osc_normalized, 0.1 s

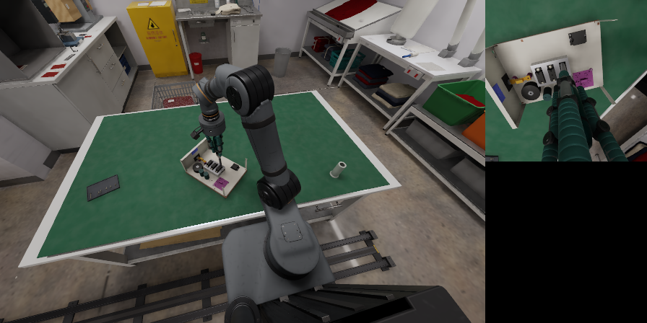R 535 155 179, -1 -1 -100, -26 -96 2, 30. Base. Camera 12 153 772, 58 -13 -80, -22 -98 0

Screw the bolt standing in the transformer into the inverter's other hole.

[0.002, -0.002, 0.000, 0.000, 0.000, 0.000, 1.00, 0.000, 0.000, 0.000]
